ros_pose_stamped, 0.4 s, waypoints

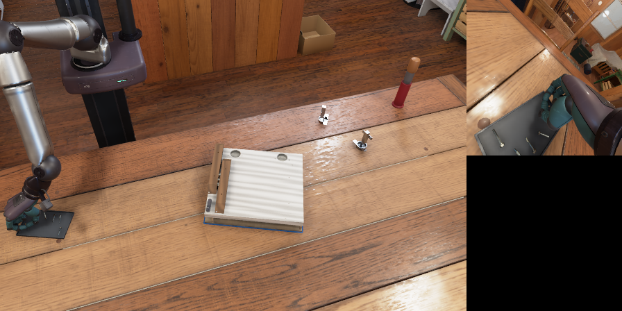R 532 -285 12, 1 -5 -100, 16 -99 5, 0, tips 18 40 106, 19 53 107, 7 45 62, -10 43 56, -22 42 51. Base. Camera 1367 98 1087, -64 21 -74, 30 95 1
pose: {position: {x: 0.5319, y: -0.2851, z: 0.0122}, orientation: {x: 0.997, y: 0.080, z: 0.005, w: 0.024}}
gripper: {position: 0.0000}
thumb: {thumb_x: 0.0178, thumb_y: 0.0403, thumb_z: 0.1055}
index: {index_x: 0.0190, index_y: 0.0534, index_z: 0.1072}
middle: {middle_x: 0.0065, middle_y: 0.0452, middle_z: 0.0624}
ring: {ring_x: -0.0100, ring_y: 0.0425, ring_z: 0.0561}
little: {little_x: -0.0217, little_y: 0.0417, little_z: 0.0510}
base: {forward: 0.0000, left: 0.0000, turn_left: 0.000}

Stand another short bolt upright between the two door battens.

pose: {position: {x: 0.5320, y: -0.2851, z: 0.0184}, orientation: {x: 0.997, y: 0.080, z: 0.005, w: 0.023}}
thumb: {thumb_x: 0.0181, thumb_y: 0.0442, thumb_z: 0.1039}
index: {index_x: 0.0201, index_y: 0.0496, index_z: 0.1053}
middle: {middle_x: 0.0065, middle_y: 0.0450, middle_z: 0.0631}
ring: {ring_x: -0.0101, ring_y: 0.0428, ring_z: 0.0559}
little: {little_x: -0.0213, little_y: 0.0417, little_z: 0.0510}
base: {forward: 0.0001, left: 0.0002, turn_left: 0.000}
